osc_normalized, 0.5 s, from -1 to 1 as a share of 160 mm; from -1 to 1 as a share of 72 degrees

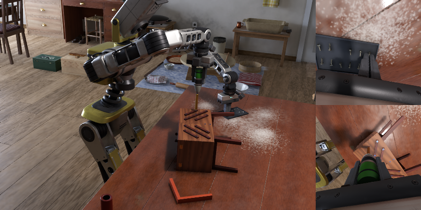R 369 97 302, 0 -1 -100, 100 0 0, 37. L 411 417 16, 0 0 -100, -55 -84 0, 2. Base. Camera 987 -1352 885, -45 79 -41, 86 50 2

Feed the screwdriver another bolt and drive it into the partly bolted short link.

[-0.001, 0.003, 0.062, 0.002, -0.003, 0.043, 1.00, 0.000, 0.000, 0.000, 0.000, 0.000, 0.000, 1.00, 0.000, 0.000, 0.000]
